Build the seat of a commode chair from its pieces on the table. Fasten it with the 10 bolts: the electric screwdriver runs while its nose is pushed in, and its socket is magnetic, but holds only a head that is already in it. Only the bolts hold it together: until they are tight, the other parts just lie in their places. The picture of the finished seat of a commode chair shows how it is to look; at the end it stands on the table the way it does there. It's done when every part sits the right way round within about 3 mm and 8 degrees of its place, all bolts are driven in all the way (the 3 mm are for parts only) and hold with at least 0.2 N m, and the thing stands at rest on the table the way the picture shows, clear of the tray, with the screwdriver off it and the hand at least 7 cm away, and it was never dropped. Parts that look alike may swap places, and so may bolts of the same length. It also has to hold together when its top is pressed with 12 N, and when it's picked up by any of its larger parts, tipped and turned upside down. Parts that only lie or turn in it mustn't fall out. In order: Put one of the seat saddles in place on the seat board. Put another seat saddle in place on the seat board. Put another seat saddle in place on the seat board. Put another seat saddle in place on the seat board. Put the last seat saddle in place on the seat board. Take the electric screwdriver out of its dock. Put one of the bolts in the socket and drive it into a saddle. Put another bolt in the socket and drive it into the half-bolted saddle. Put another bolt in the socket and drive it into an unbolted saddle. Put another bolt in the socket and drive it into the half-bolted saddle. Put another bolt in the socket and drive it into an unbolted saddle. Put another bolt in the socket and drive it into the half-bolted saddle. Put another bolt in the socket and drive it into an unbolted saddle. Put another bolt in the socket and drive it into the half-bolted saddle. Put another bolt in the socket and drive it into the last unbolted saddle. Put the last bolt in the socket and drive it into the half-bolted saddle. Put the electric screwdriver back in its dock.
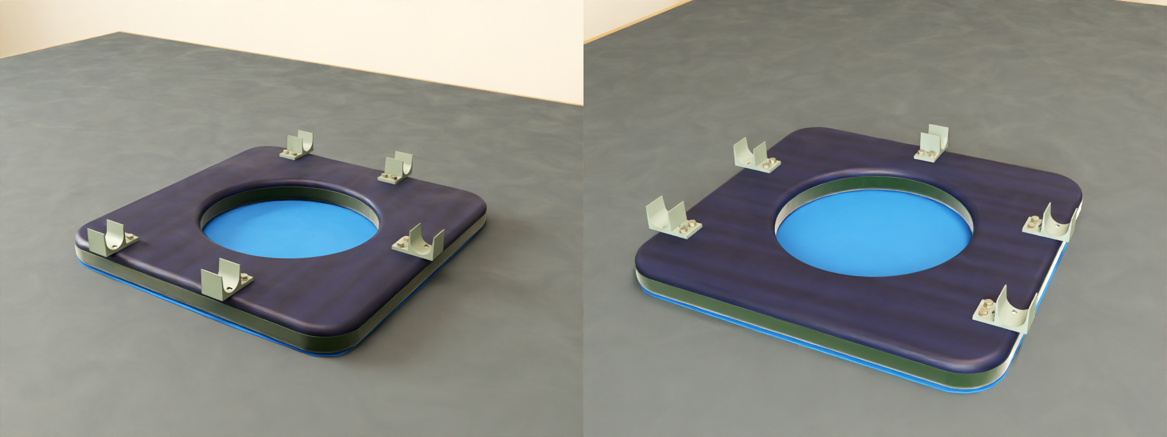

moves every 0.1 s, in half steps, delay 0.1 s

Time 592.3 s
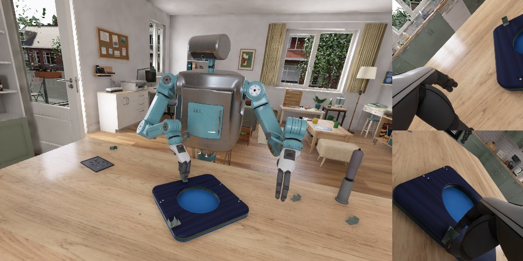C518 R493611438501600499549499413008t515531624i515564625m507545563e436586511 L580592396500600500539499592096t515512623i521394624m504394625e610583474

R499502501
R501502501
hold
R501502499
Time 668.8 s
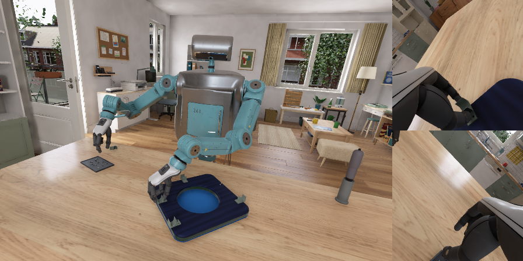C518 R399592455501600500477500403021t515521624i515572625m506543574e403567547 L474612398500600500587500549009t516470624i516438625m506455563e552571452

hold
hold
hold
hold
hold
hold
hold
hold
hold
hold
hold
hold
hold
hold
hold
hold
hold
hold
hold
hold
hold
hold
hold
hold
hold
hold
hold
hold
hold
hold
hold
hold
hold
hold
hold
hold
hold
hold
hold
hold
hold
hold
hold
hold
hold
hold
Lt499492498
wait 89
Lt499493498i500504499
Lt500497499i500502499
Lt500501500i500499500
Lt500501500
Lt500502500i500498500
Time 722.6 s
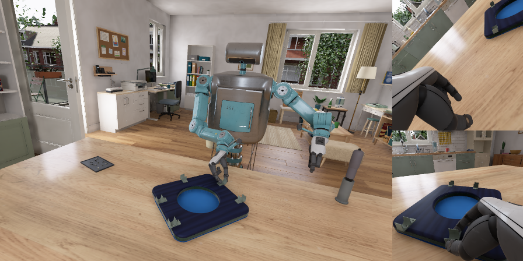C518 R536612434532573440413498451005t515533624i516561624m506545562e509585540 L631592437500600500539500592018t515477624i516430625m506456574e684564513

hold
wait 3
Rt500505499
hold
hold
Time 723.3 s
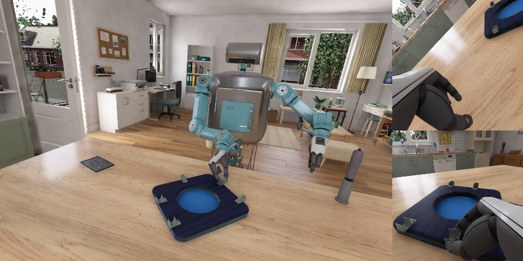C518 R536612434532573440413498451005t515533624i516561624m506545562e509585540 L631592437500600500539500592018t515477624i516430625m506456574e684564513

Ri501495499
Rt500506499
hold
hold
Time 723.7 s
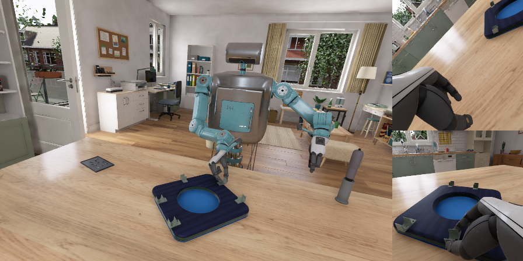C518 R536612434532573440413498451005t515533624i516561625m506545562e509585540 L631592437500600500539500592018t515477624i516430625m506456574e684564513

Ri501494498
hold
Rt501506498
hold
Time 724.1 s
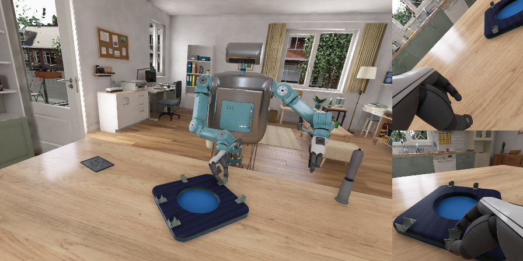C518 R536612434532573440413498451005t515533624i516561624m506545562e509585540 L631592437500600500539500592018t515477624i516430625m506456574e684564513

hold
R500502500497502499500
R499504503494502496500
R499504503489504494500
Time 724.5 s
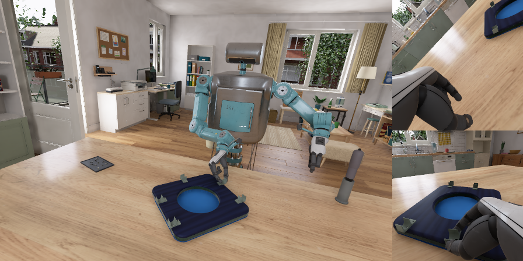C518 R536612435532571437412498453004t515533624i516561624m506545562e509586541 L631592437500600500539500592018t515477624i516430625m506456574e684564513

R497504503483506492500
R500506504483508490500
R500504504486506493500
R501504502492504497500
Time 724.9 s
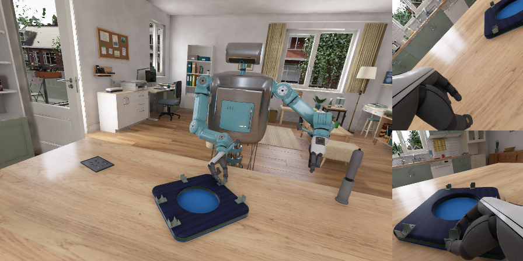C518 R536613435533563429410498457004t515533624i516561624m506545562e510588544 L631592437500600500539500592018t515477624i516430625m506456574e684564513

hold
R498502501
hold
R498504501
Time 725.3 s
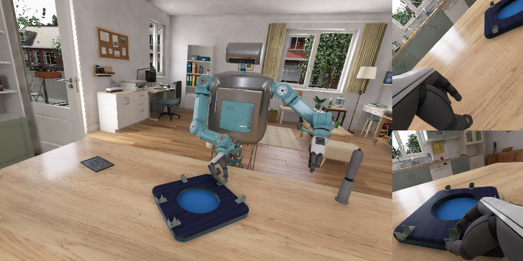C518 R536613435532561428410498457004t515533624i516561624m506545562e510588545 L631592437500600500539500592018t515477624i516430625m506456574e684564513

R500504500
R502502499
R501502497i500494499
R498502496
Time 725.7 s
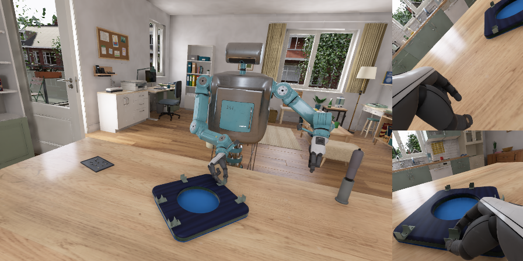C518 R536614435532562428410498457004t515533624i516561625m506545562e510588545 L631592437500600500539500592018t515477624i516430625m506456574e684564513

R497502499
R498502501
R499502503
R501504502
R502504499
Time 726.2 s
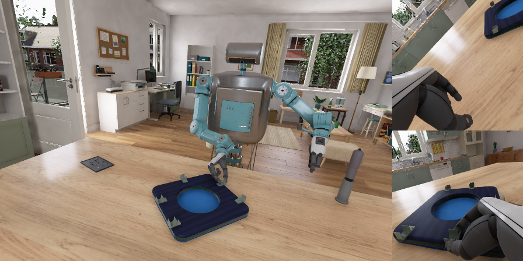C518 R536613435532561428410498457004t515533624i516560625m506545562e510588545 L631592437500600500539500592018t515477624i516430625m506456574e684564513

R501504497
R499504498
R497504499
R499502503
hold
R500504500i501494498
R499504498
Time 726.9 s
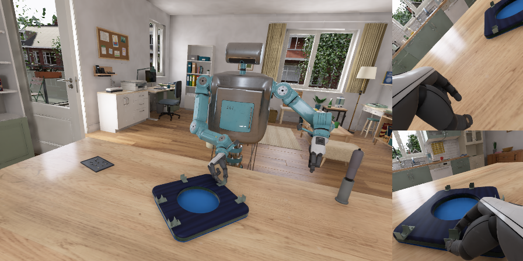C518 R536613435532561428410498457005t515533624i516560625m506545562e510588545 L631592437500600500539500592018t515477624i516430625m506456574e684564513

hold
hold
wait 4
Re597516540
hold
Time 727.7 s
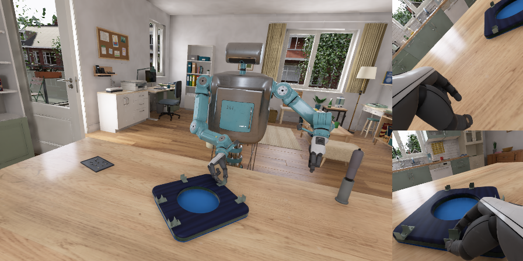C518 R536613434533561428410498457005t515533624i516560625m506545562e517589547 L631592437500600500539500592018t515477624i516430625m506456574e684564513

hold
R500504500500500500500
hold
hold
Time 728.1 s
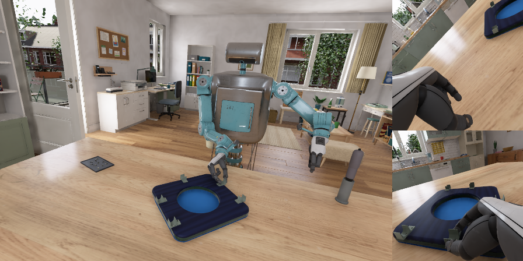C518 R536614435533561428410498457005t515533624i516560625m506545562e522590550 L631592437500600500539500592018t515477624i516430625m506456574e684564513

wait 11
Rt500506499
hold
hold
hold
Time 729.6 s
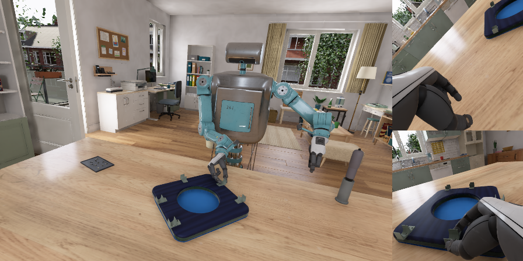C518 R536614435533561428410498457005t515533624i516560625m506545562e522590550 L631592437500600500539500592018t515477624i516430625m506456574e684564513

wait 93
Rt501506498
hold
hold
hold
hold
hold
hold
hold
hold
hold
hold
hold
hold
Rt500506499
hold
hold
hold
hold
hold
hold
hold
hold
hold
hold
hold
hold
hold
hold
hold
hold
hold
hold
hold
hold
hold
hold
hold
hold
hold
Rt500503499i500497499 L500494500
Rt500501500i500499500 L500484500
Rt500499500i500501500 L502464499
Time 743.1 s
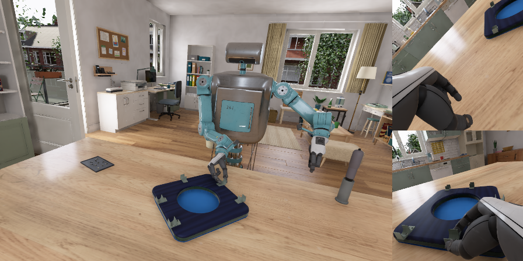C518 R536614435533561428410498457005t515532624i516560625m506545562e522590550 L631591437500600500539500592018t515477624i516430625m506456574e684564513

Rt500498500i500502500 L501440497
R500502500t500497500i500503500 L501420497
R499498498t500497500i500504500e491500495 L499406498
R499488498t500493500i499509501m500499504e482498493 L499398498
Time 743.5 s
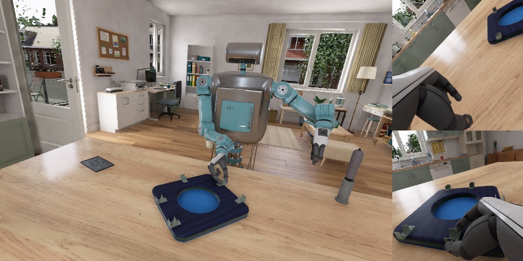C518 R536614435533561428410498457008t515530624i516562624m506545562e522590549 L631578437500600500539500592018t515477624i516430625m506456574e685557507

R501474497i499511501m500499506e475496487 L502396499
R502462499i499507501m500500507e471494484 L503402501
R500458500i499501500m500500506e469494483 L501412502
R500462500i500498500m500500505e471492484 L500430500
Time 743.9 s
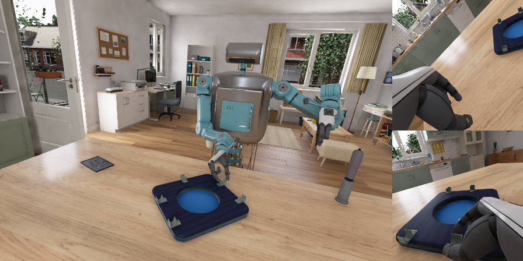C518 R536608435533561428410498457019t515524624i515572625m506544569e516589547 L631556437500600500539500592018t515477624i516430625m506456574e684549498

R500472500m500499503 L500452500
R500484500m500500502e487496490 L500474500
L500490500
R499498498m500500501
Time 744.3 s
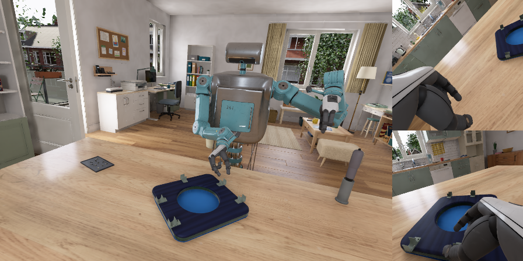C518 R536603435533562428410498457018t515524624i515570625m506543573e513588545 L631547437500600500539500592018t515477624i516430625m506456574e683545495

Rm500500501
hold
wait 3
B500501500
B500508500
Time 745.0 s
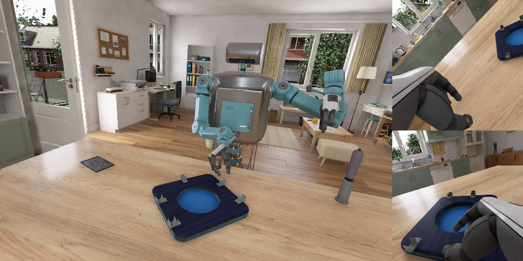C518 R536603434533562428410498457018t515524624i515570625m506543574e513588545 L632547437500600500539500592018t515477624i516430625m506456574e683545495

B500519500
B500531500
B500542499
B500551499
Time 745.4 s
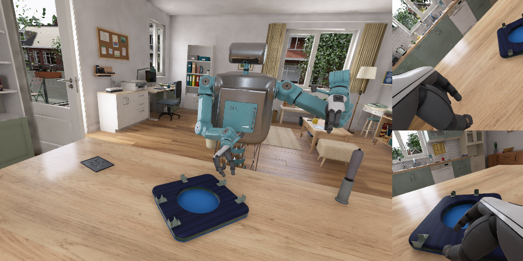C518 R545603431533561428410499457018t515524624i515570625m506543574e525588541 L640547434500600500539500592018t515477624i516430625m506456574e695545491

B499557499
B499562500
B500564500
B500565499
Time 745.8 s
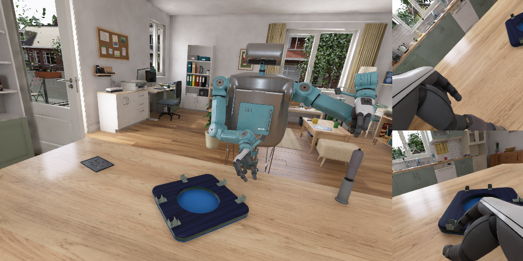C518 R569603424533561428410498457018t515524624i515570625m506543574e550588533 L665547426500600500539500592018t515477624i516430625m506456574e720545483

B500563499
B499558499
B499551500
B500543500
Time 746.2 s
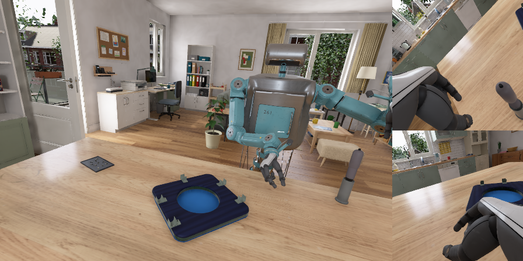C518 R595603416532562428409498458018t515524624i515570625m506543574e574588525 L690548418500600500539500592018t515477624i516430625m506456574e744545475

B500534500
B500523499
B500511499
hold
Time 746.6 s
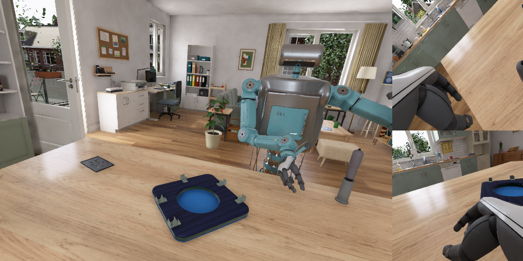C518 R607603412532562428409498458018t515524624i515570625m506543574e585588522 L703548414499600500539500592018t515477624i516430625m506456574e754546472

hold
hold
hold
hold
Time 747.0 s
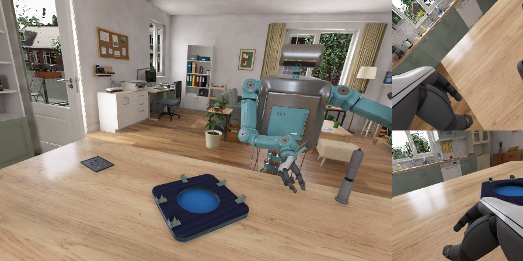C518 R607603412532562428409498458018t515524624i515570625m506543574e584588522 L702547414500600500539500592018t515477624i516430625m506456574e754545472

hold
hold
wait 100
Lt512494500i501498499m500499503
Lt537477493i503500493m499494514
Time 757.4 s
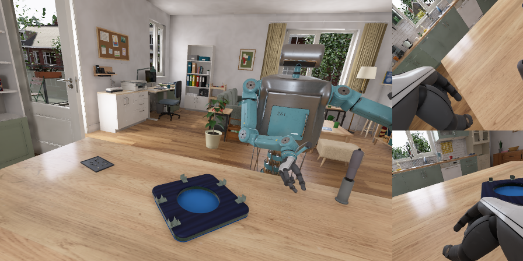C518 R607603412532562428409498458018t515524624i515570625m506543574e584588522 L702547414500600500539500592016t523473624i516430624m506456576e754546472

Lt549458479i505492486m498484525
Lt538444463i505491483m498471529
Lt515450462i504490488m499468522
Lt498469476
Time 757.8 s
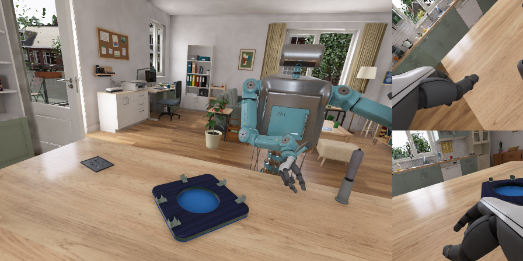C518 R607603412532562428409498458018t515524624i515570625m506543574e584588522 L702547414500600500539500592000t571414586i522421606m504424609e754545472

Lt494486489m501487503
Lt495495497
Lm500497500
Lt498498499
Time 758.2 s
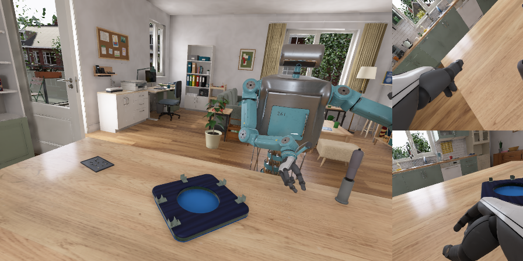C518 R607603412532562428409498458018t515524624i515570625m506543574e584588522 L702547414500600500539500592000t564405580i523420605m505416611e754545472

hold
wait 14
R496500502t500498500i500502500 L500500500501500502500
R486498508503496501500e477500504 L497504499503500507500
R474496516508492503500e451498504 L492508497507500516500
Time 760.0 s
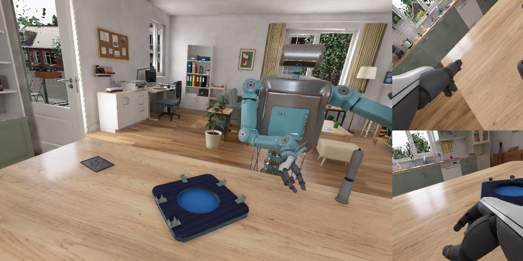C518 R606603413533562429410498457020t515522624i515571625m506543574e583588523 L702548414498600501539500592000t564404579i523420605m505416611e754546472

R460492527511488506500e432496509 L486514493513502529500
R446492540515484509500 L481520491517502538500
R432490548520478511500 L477526488523502547500
R424488554521476512500 L475530487526502552500
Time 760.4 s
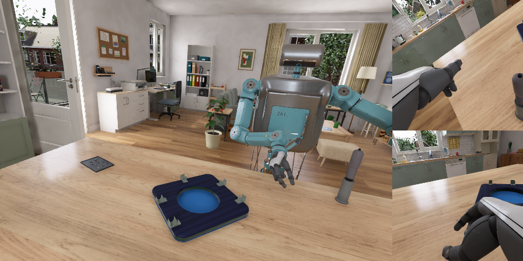C518 R595601421537571440415499447021t515522624i515572625m506543574e567588526 L697551412472595514541499591000t564404579i523420605m505416611e752552473

R419488554521474512500 L474534486526502554500
R419490554522474514500 L475536487526502554500
R418486552520476515500 L473536488526502554500
R418486552518476516500 L473536488526502554500
